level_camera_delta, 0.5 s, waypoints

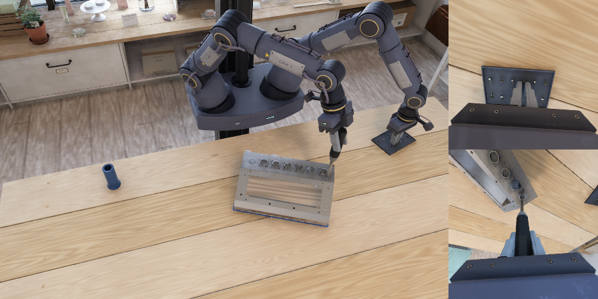R 338 820 755, 28 93 -25, 67 -1 74, 28. L 660 1074 1006, 0 100 0, -86 0 -51, 6. Base. Camera 1092, 0 75 67, 100 1 0

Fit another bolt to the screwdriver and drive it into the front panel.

R500508501500500500472 L500503500500500500494 B500501500
